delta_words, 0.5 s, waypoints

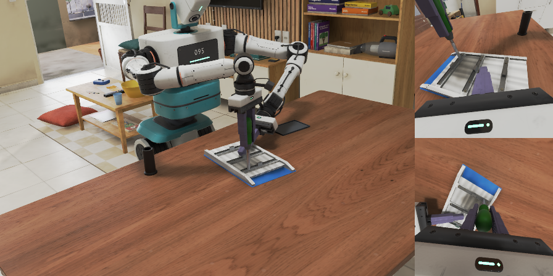R 90 595 1374, 1 100 0, -61 0 -79, 35. L 76 693 1502, -54 46 -70, -79 1 61, 0. Base. Camera 722, -3 39 92, 100 7 0

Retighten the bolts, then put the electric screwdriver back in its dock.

R left 2 up 6 near 2 cw 1 close 35 L down 4 tipaway 0 B500500500
